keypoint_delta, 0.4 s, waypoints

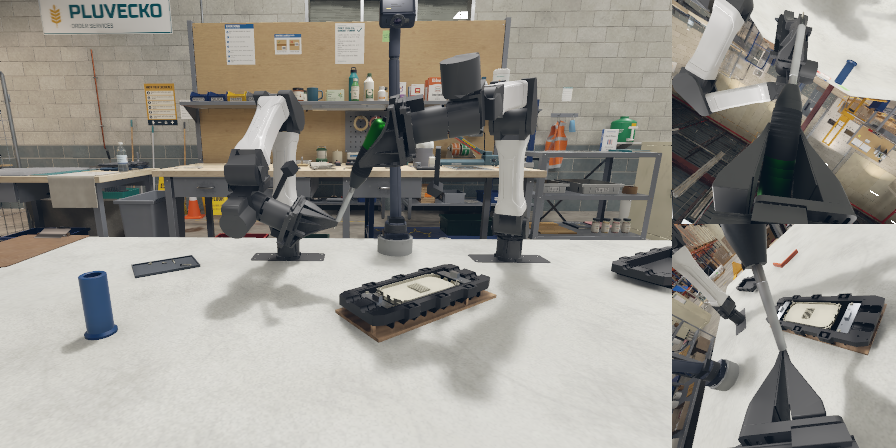R -7 161 733, 91 40 -8, -23 36 -90, 2. L 56 32 674, -95 16 25, -18 33 -93, 35. Camera 312, 0 22 98, 100 0 0

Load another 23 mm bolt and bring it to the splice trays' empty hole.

R500500500504492513497503486 L501501500501499510497505491
